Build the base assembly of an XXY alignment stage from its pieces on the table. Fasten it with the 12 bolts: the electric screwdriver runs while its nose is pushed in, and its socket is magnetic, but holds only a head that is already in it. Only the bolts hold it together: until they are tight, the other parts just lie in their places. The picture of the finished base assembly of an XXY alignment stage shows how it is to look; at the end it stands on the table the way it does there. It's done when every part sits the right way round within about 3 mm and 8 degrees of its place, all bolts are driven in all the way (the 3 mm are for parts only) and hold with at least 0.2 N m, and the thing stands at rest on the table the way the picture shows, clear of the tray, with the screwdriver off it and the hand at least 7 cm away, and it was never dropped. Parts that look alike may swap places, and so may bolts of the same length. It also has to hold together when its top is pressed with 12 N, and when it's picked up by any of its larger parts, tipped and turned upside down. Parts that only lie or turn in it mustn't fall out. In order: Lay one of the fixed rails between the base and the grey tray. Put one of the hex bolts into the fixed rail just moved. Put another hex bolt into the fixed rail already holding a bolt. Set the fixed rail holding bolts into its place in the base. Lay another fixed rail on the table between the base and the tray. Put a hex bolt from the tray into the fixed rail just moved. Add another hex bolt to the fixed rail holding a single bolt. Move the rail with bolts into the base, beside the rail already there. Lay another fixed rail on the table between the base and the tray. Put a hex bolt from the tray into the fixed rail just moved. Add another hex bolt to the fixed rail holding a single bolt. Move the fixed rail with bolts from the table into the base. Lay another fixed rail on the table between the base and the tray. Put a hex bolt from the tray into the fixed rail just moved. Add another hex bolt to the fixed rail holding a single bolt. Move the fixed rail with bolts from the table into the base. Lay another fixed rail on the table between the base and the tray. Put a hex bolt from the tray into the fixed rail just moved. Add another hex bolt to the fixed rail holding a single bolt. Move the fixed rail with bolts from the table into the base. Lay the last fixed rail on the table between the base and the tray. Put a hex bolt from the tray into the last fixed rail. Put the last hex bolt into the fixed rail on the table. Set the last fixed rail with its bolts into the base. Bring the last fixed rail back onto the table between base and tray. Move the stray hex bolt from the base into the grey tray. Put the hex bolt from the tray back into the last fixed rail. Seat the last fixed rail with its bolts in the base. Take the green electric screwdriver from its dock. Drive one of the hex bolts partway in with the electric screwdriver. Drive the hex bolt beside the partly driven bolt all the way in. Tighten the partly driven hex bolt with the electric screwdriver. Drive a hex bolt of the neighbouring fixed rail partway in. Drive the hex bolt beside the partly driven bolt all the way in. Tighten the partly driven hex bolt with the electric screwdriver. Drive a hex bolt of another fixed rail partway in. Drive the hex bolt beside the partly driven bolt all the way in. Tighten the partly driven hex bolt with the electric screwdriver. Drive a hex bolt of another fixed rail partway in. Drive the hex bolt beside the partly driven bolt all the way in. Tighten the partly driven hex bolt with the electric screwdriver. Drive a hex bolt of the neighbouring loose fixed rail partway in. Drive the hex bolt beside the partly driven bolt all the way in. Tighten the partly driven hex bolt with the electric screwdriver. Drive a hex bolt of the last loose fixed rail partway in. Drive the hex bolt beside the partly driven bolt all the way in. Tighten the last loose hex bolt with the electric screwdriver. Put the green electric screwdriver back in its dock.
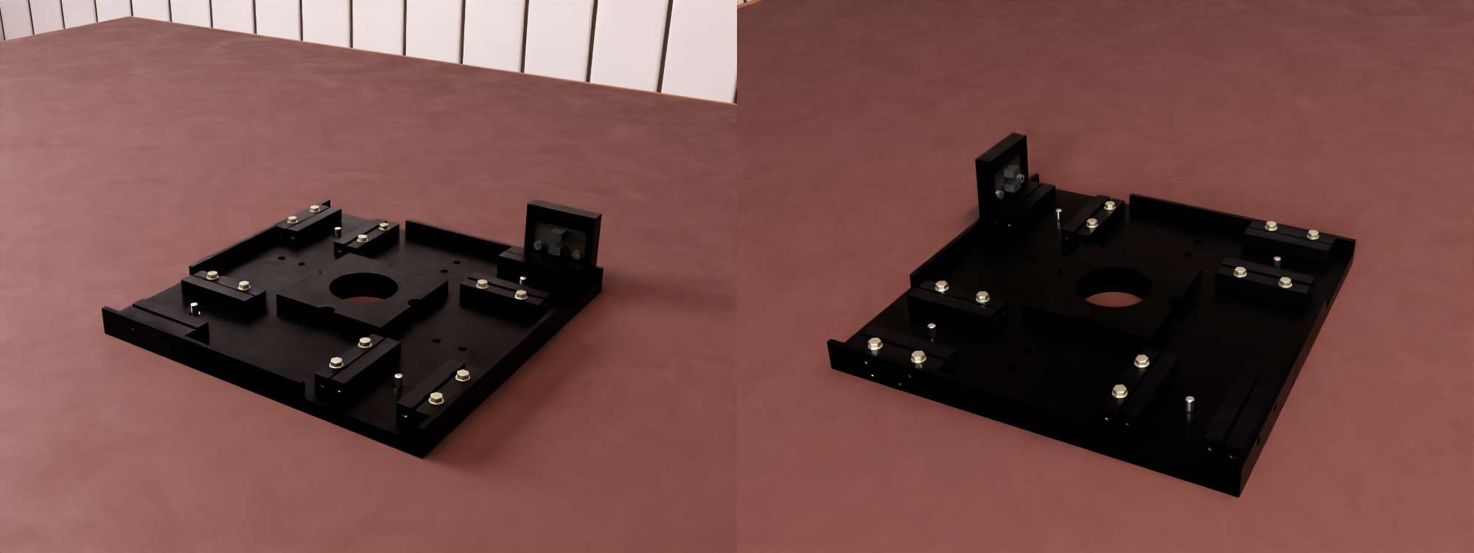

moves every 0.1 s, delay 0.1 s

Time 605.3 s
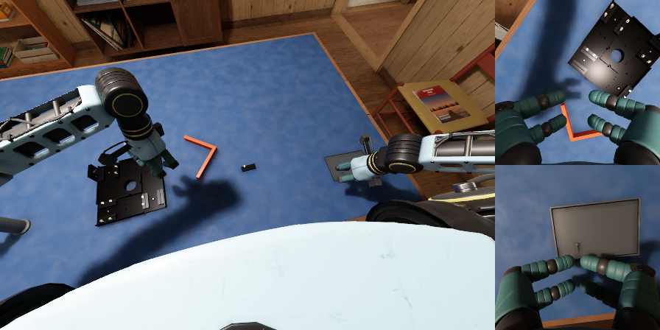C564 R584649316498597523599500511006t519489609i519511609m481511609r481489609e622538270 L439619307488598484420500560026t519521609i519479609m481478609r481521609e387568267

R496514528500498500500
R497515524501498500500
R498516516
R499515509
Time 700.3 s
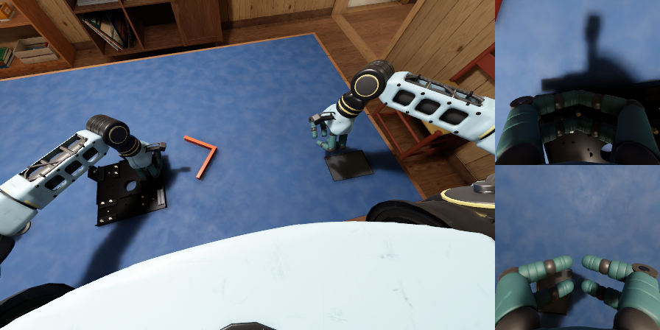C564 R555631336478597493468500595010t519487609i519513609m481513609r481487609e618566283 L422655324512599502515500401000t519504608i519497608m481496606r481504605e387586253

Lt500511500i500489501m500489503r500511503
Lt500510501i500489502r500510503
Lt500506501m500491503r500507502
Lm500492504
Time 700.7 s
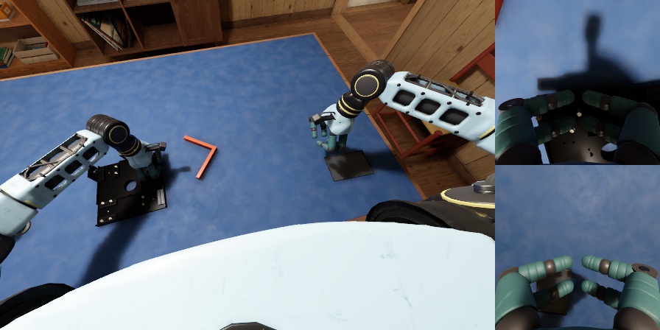C564 R555631336478597493468500595010t519487609i519513609m481513609r481487609e618566283 L422655324512599502515500401012t519515609i519486609m481488607r481514609e387586253

Lm500493504
hold
Lm500494504
hold
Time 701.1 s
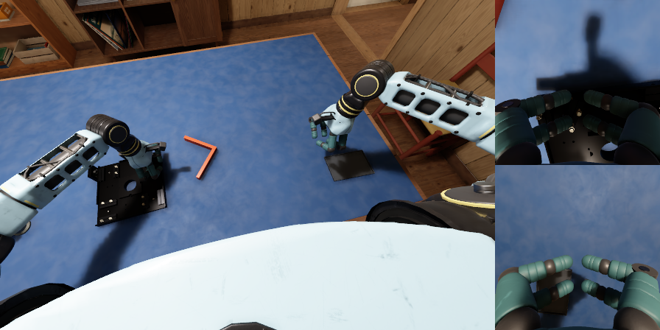C564 R555631336478597493468500595010t519487609i519513609m481513609r481487609e618566283 L422655324511599502515500401014t519515609i519485609m481486607r481515609e387586253

Lm500496504
hold
hold
Lm500498503
L500501498m500499503
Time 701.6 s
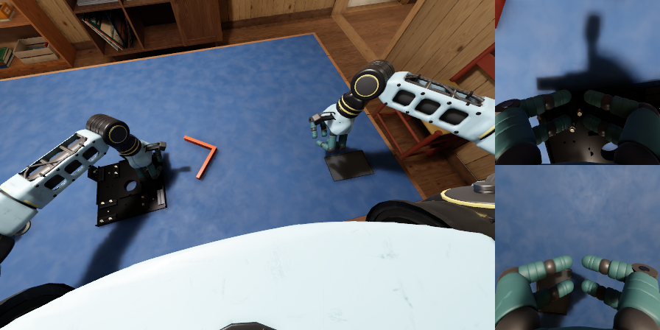C564 R555631336478597493468500595010t519487609i519513609m481513609r481487609e618566283 L422655324511599502515500401014t519515609i519485609m481484608r481515609e387586253

hold
hold
hold
Lm500500502
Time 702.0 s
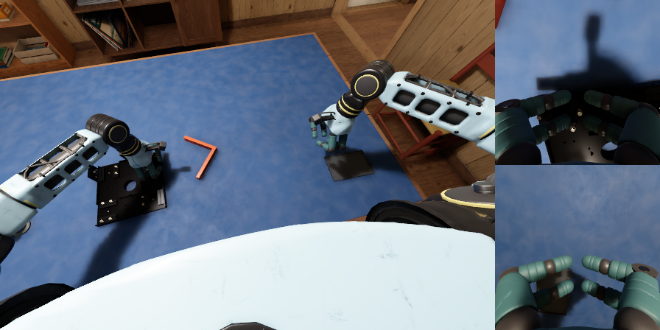C564 R555631336478597493468500595010t519487609i519513609m481513609r481487609e618566283 L422655324511599502515500401014t519515609i519485609m481484610r481515609e387586253

hold
Lm500501501
hold
Lm500501500
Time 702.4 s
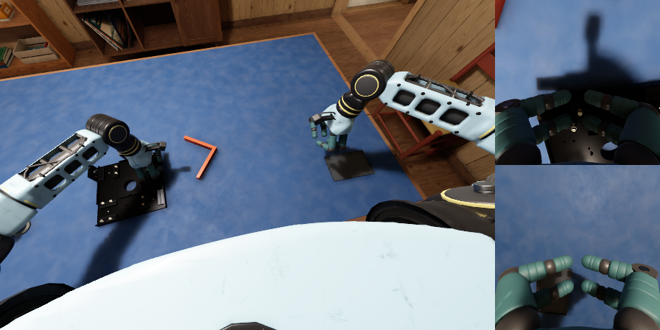C564 R555631336478597493468500595010t519487609i519513609m481513609r481487609e618566283 L422655324511599502515500401014t519515609i519485609m481484610r481515609e387586253

hold
hold
hold
hold
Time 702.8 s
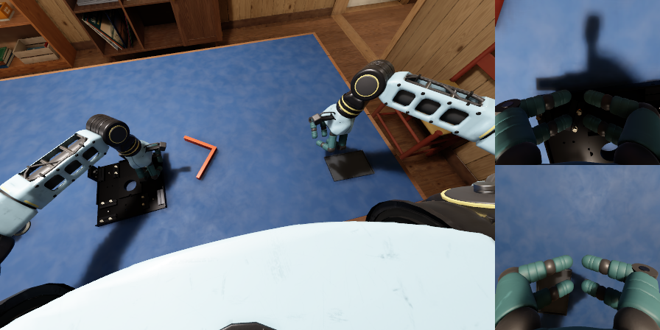C564 R555631336478597493468500595010t519487609i519513609m481513609r481487609e618566283 L422655324511599502515500401014t519515609i519485609m481486609r481515609e387586253

Lm500499501
hold
hold
hold
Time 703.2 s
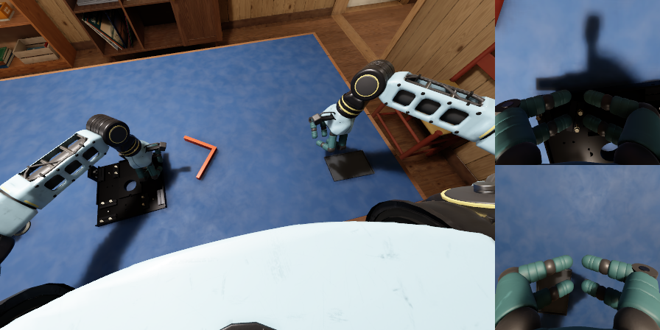C564 R555631336478597493468500595010t519487609i519513609m481513609r481487609e618566282 L422655324512599501515500401014t519515609i519485609m481485609r481515609e387586253

hold
hold
hold
hold
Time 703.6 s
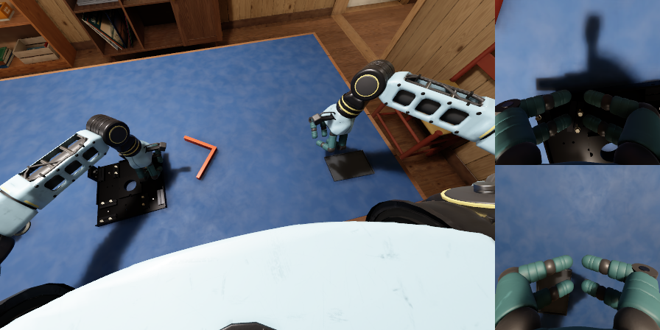C564 R555631336478597493468500595010t519487609i519513609m481513609r481487609e618566282 L422655324512599501515500401014t519515609i519485609m481485610r481515609e387586253

hold
hold
hold
hold
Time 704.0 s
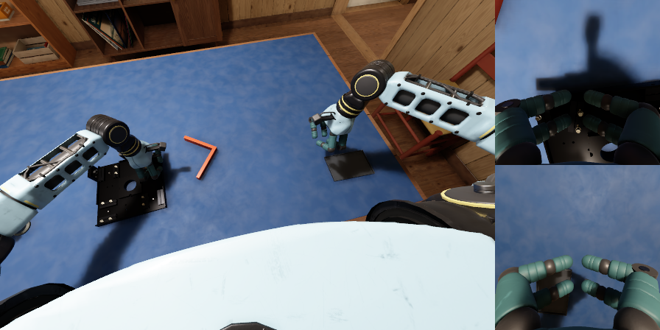C564 R555631336478597493468500595010t519487609i519513609m481513609r481487609e618566282 L422655324512599501515500401014t519515609i519485609m481485610r481515609e387586253

hold
hold
hold
hold
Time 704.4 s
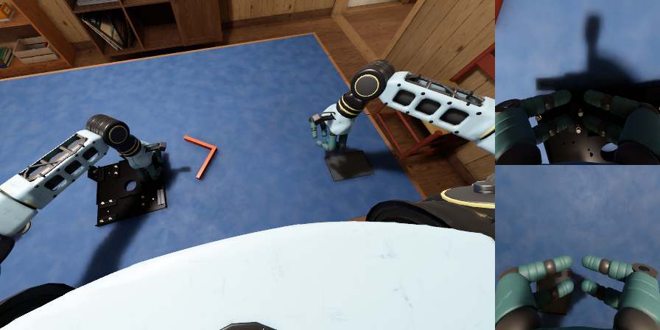C564 R555631336478597493468500595010t519487609i519513609m481513609r481487609e618566282 L422655324512599501515500401014t519515609i519485609m481485610r481515609e387586253

hold
hold
hold
hold
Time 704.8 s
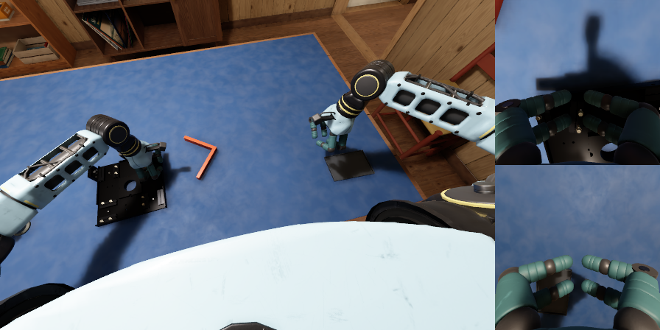C564 R555631336478597493468500595010t519487609i519513609m481513609r481487609e618566282 L422655324512599501515500401014t519515609i519485609m481485610r481515609e387586253

hold
hold
hold
hold
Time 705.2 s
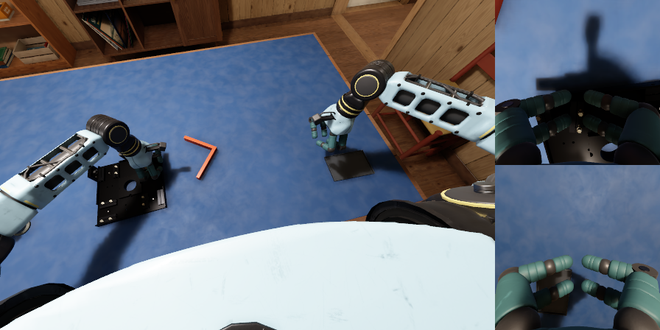C564 R555631336478597493468500595010t519487609i519513609m481513609r481487609e618566282 L422655324512599501515500401014t519515609i519485609m481485610r481515609e387586253

hold
hold
hold
hold
